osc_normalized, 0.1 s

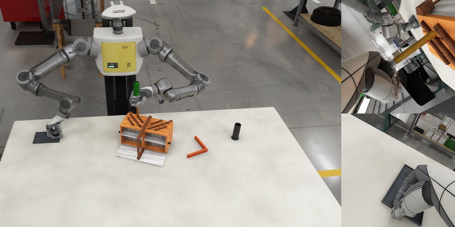R 533 -387 6, 20 10 -97, 7 -99 -9, 0, tips 19 44 122, 20 57 123, 7 47 74, -11 44 66. L 619 58 276, 89 -44 -7, 45 89 5, 0, tips 22 -64 115, 22 -41 73, 5 -40 73, -10 -36 67. Base. Camera 2077 -5 1333, -78 15 -60, 15 99 5

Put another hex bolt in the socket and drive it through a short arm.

[0.000, 0.000, 0.000, 0.000, 0.000, 0.000, 1.00, 0.000, 0.000, 0.000, 0.000, 0.000, 0.000, 0.000, 0.000, 0.000, 0.000, 0.000, 0.000, 0.000, 0.000, 0.000, 0.000, 0.000, 0.000, 1.00, 0.000, 0.000, 0.000, 0.000, 0.000, 0.000, 0.000, 0.000, 0.000, 0.000, 0.000, 0.000, 0.000, 0.000, 0.000]
